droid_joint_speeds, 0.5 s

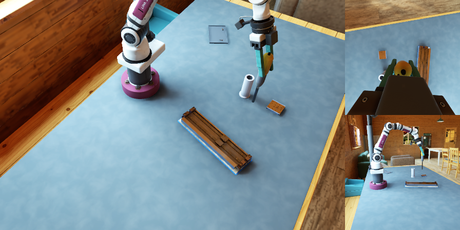R joints -14 21 84 -31 65 18, 491 73 291, 37 -11 -92, -28 -96 0, 34. Camera 606 -670 946, -33 51 -80, 84 55 0

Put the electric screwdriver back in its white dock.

[-0.55, -0.04, -0.02, -0.30, 0.29, 0.58, 0.69]
